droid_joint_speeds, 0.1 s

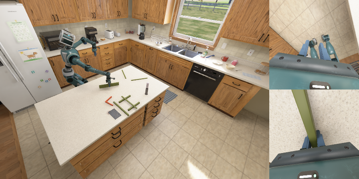R joints 73 69 -92 37 100 -74 -21, 407 -686 29, 0 0 -100, -20 -98 0, 17. L joints 116 8 -97 84 115 -89 39, 430 -31 282, 0 0 -100, -58 -82 0, 34. Torso joints 339. Base. Camera -71 -2138 1183, 43 65 -63, 85 -52 4

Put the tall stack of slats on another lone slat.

[0.31, 0.29, 0.04, 0.87, -0.33, -0.24, 0.55, 1.00, 0.00, -0.01, 0.00, -0.02, 0.00, 0.00, -0.01, 0.69, 0.000, 0.000, 0.000, 0.00]
